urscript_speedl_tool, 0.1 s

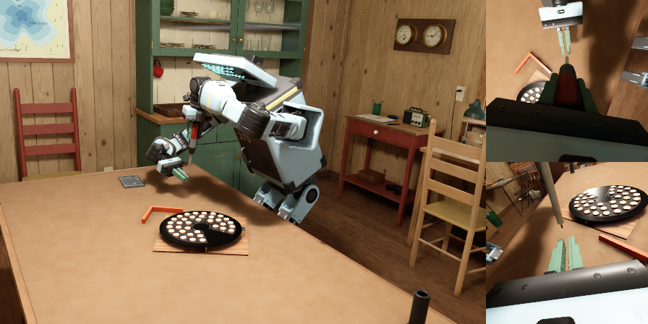R -211 614 1755, 71 32 -63, -67 0 -74, 7. L -173 420 1721, -13 98 12, 88 5 47, 32. Base. Camera 719, 2 29 96, 100 -6 0

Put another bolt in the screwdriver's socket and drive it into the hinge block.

speedl(in_tool([-0.085, 0.019, -0.153, -0.01, -0.72, -0.02]), a=5) # right
rq_move(235) # right
speedl(in_tool([-0.060, -0.029, 0.008, -0.03, -0.04, -0.18]), a=5) # left
rq_move(255) # left
set_base([0.000, 0.000, 0.00])
